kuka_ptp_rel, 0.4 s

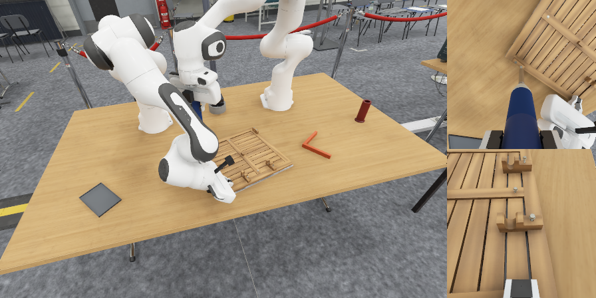R joints -5 44 25 112 58 42 41, 590 -81 793, -15 76 -63, 98 21 1, 0. L joints 24 16 35 112 -11 56 25, 382 -148 1024, 0 0 -100, 64 77 0, 33. Camera 1155 -205 1467, -74 14 -65, 23 97 -5

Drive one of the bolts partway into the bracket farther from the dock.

R: GRIP(0.2)
L: PTP_REL {A1 0.08, A2 0.12, A3 -0.04, A4 -0.03, A5 -0.08, A6 -0.07, A7 0.09}
L: GRIP(0.1)
